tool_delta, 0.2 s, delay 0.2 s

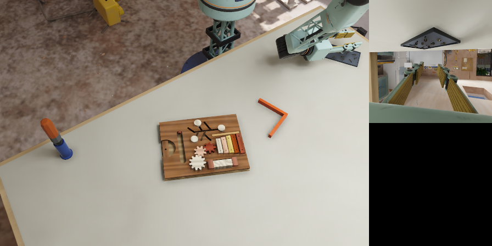R 733 1022 1112, 94 17 30, -28 -13 95, 50. Base. Camera 1103, -1 83 55, 100 1 0

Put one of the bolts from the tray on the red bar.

R518524473531509502500
